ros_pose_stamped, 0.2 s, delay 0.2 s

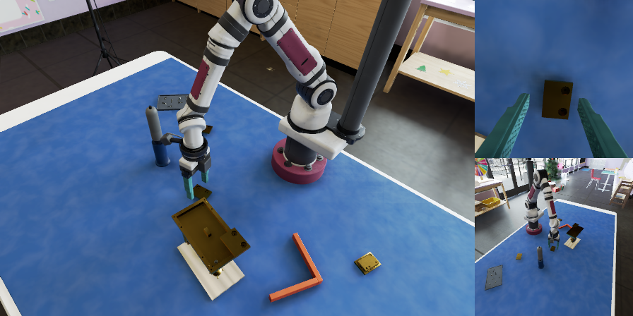R 304 -139 38, 1 -1 -100, -98 -21 -1, 60. Camera 628 296 724, -51 -46 -73, -68 73 2
pose: {position: {x: 0.3044, y: -0.1394, z: 0.0375}, orientation: {x: 0.778, y: -0.628, z: 0.006, w: 0.001}}
gripper: {position: 0.0597}

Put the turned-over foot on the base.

pose: {position: {x: 0.3001, y: -0.1358, z: 0.0225}, orientation: {x: 0.777, y: -0.630, z: 0.005, w: -0.001}}
gripper: {position: 0.0518}
